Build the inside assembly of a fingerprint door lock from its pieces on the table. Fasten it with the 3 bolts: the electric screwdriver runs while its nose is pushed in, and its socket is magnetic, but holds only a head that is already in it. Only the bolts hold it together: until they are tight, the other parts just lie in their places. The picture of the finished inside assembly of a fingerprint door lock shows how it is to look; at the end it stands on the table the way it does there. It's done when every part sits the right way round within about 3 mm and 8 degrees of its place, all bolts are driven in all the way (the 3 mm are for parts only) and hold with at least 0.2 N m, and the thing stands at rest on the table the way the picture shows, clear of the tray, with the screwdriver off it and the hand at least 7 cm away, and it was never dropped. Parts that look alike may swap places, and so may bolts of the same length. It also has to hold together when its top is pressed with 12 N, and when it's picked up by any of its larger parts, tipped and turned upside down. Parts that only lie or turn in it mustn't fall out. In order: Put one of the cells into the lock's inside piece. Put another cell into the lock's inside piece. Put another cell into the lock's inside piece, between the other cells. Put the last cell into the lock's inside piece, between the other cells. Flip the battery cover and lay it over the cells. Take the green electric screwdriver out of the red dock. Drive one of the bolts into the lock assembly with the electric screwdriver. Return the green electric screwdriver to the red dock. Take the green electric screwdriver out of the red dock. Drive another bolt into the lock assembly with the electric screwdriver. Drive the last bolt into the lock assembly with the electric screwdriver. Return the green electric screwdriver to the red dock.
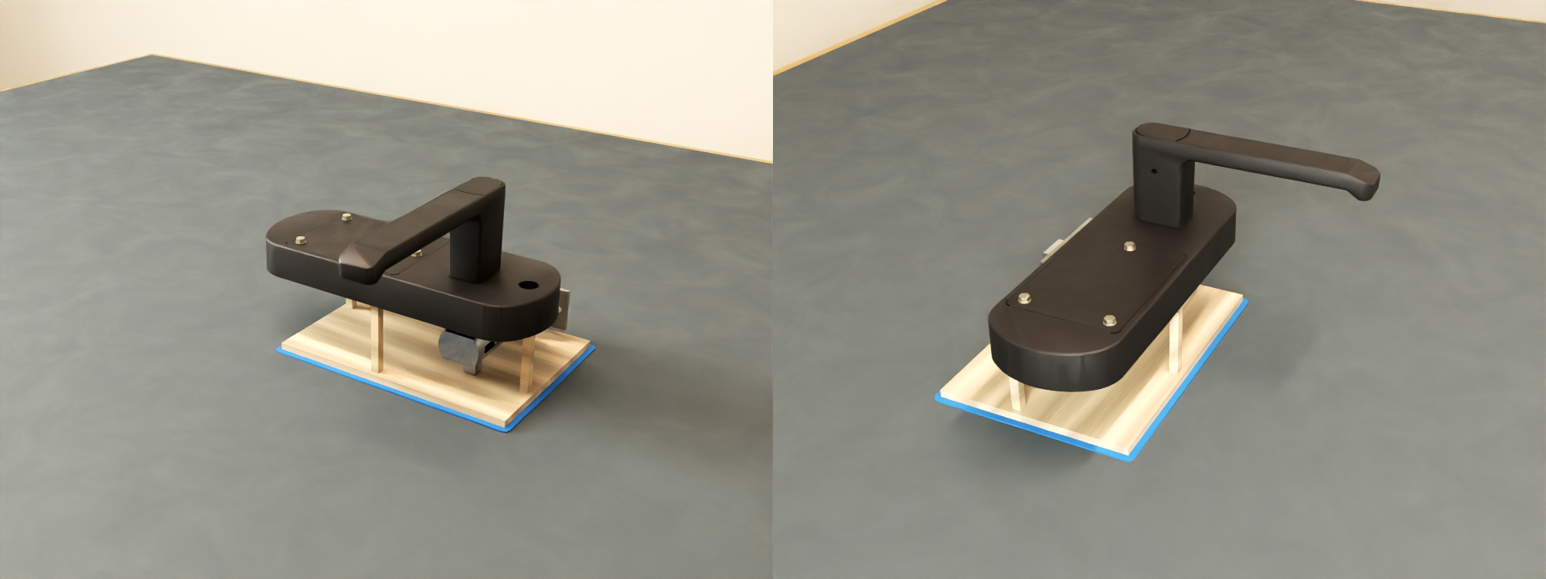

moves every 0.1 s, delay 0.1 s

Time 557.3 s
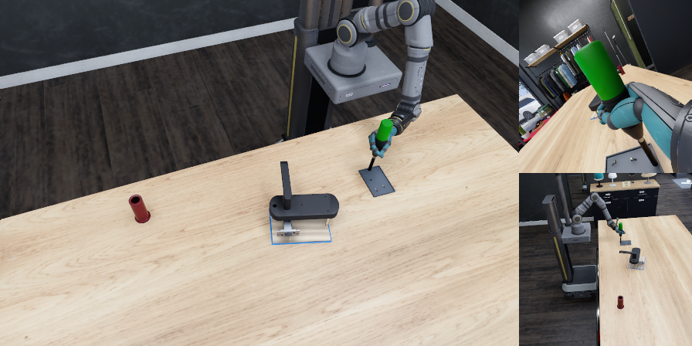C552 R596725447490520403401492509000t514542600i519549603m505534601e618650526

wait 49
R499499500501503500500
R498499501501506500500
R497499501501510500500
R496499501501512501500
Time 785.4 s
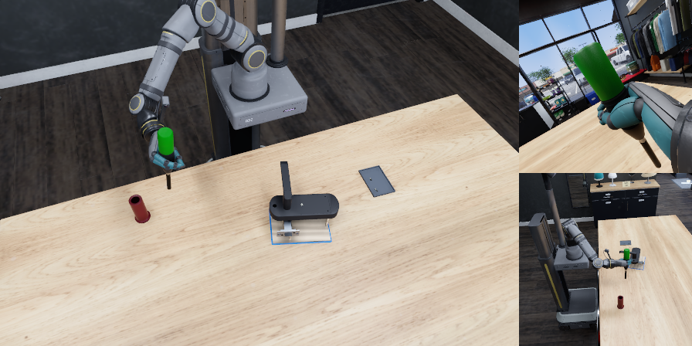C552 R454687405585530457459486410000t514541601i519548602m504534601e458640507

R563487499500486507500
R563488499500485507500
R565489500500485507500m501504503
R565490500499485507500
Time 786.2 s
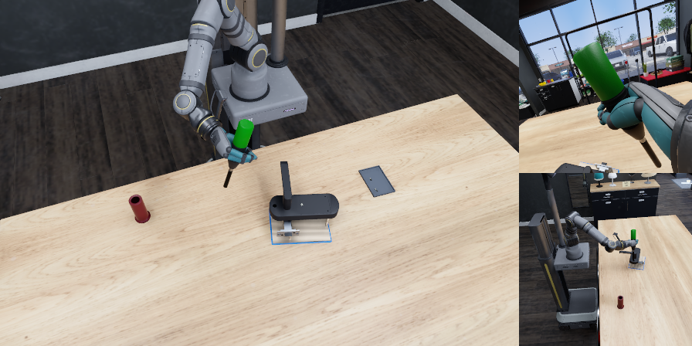C552 R499681406589544487496480402000t514541601i519548602m504534601e472634506

R563499504497485508500
R564502505498485507500
R563507506498485507500e507504488
R561511508499486507500
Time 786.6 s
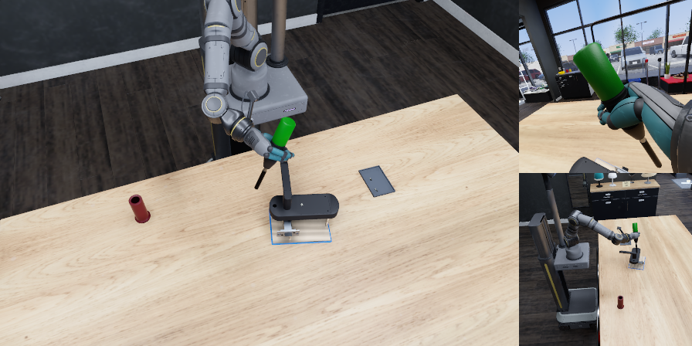C552 R522681408586551502515478404000t514541601i519548602m504534601e476634504

R556519510501487506500
R551527512503488506500
R541535512505490505500
R530539511506493505500
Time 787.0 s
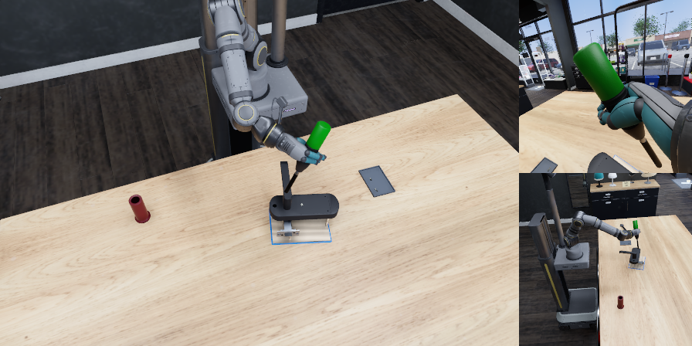C552 R541689412581557516532481407000t514541601i519548602m505534601e479636498

R518539510507496503500
R510536508507497502500
R504530506
R501523503503499501500
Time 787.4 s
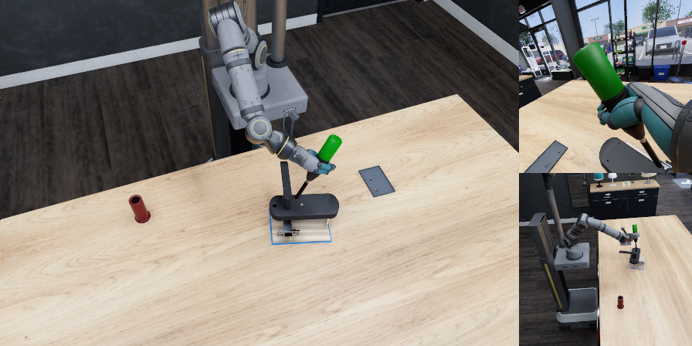C552 R548702415578557526538490408000t514541601i519548602m505534601e479640492

R500515501
R499509501
R499504500
R499501500
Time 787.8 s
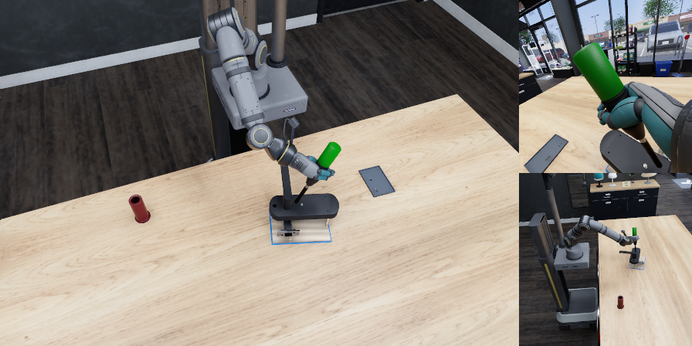C552 R548708416577557527538492408000t514541601i519548602m505534601e479643489

hold
R500499500499500501500
hold
hold
hold
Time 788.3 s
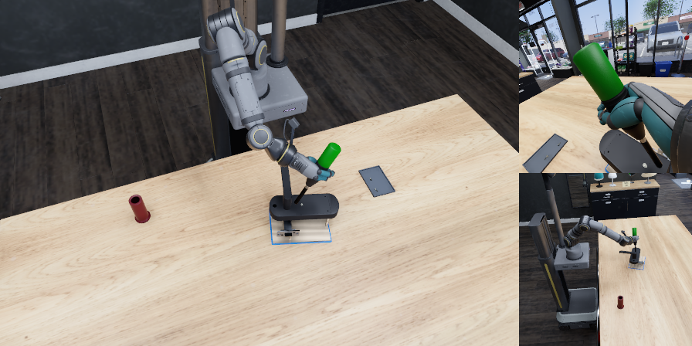C552 R548709416577558527538491408000t514541601i519548602m505534601e479643489

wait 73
R499498500t492514493i499494498m500502503
R498498500501500499500t492515492i499493497m500502502
R496497499502500497500
R494497498503500493500m500501502
R493496497504500490500i499494498m500501501
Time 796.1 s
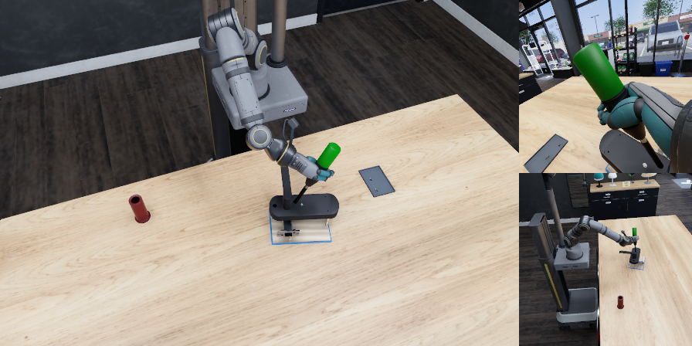C552 R548708416578556527538492408000t513541601i519548602m504533601e478644488

R492495496505500488500
R491494495506500486500
R490494496506500486500
R490495496506500486500t492514492
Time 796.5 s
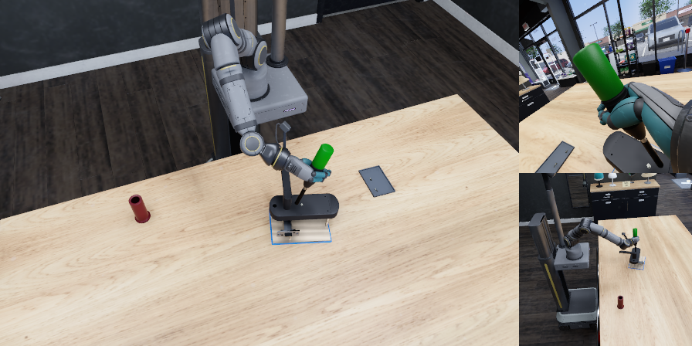C552 R545707415585544530537492407000t513541601i520548602m504534601e475647486

R490495496506500486500
R492495496506500486500
R493496496505500488500
R494498497504500491500
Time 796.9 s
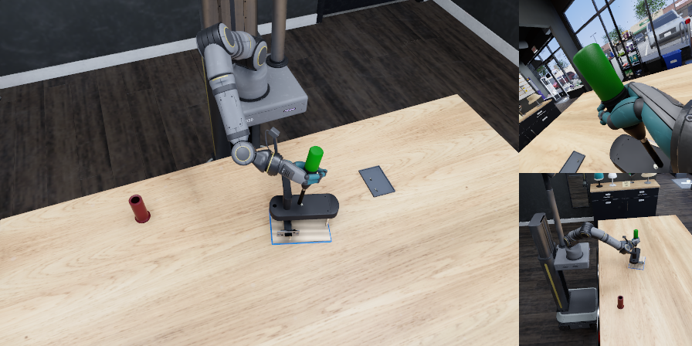C552 R543705413591526533536493407000t513542600i520548602m504534601e471652483

R496500499i499493497
R498501500501500498500
hold
R500501500
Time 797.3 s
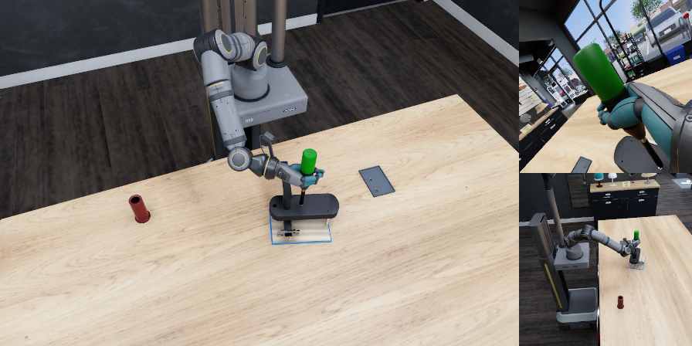C552 R541704413593517534535493407000t513542600i520548602m504534601e469655482

R500500500
hold
hold
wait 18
Ri498493497
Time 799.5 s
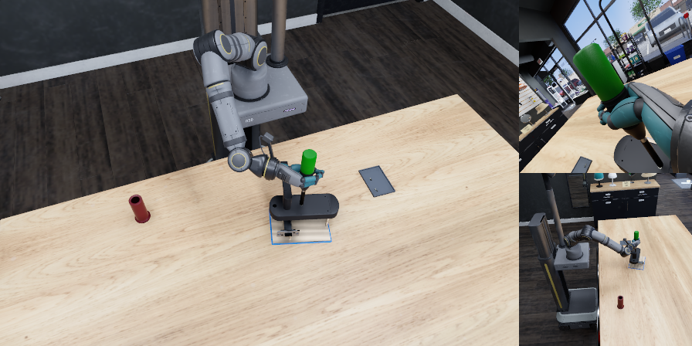C552 R541705413593516534535493407000t513542600i519548602m504534601e469656482

hold
hold
Ri499492497
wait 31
Rt492513493
hold
hold
hold
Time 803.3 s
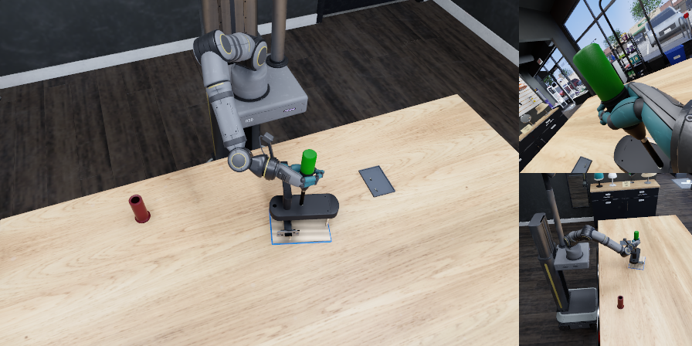C552 R541705413593516534535493407000t513542600i520547602m504533601e469656482

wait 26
R501499501
R501500501
R501500501
R501500501
hold
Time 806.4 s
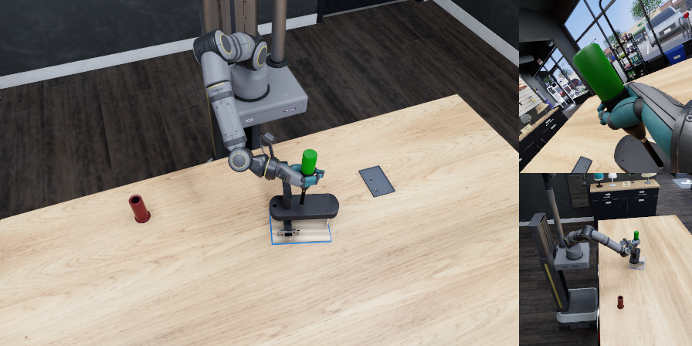C552 R542705413593516534535493407000t513542600i520547602m504533601e469656482

hold
R500499501
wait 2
Ri498492496
hold
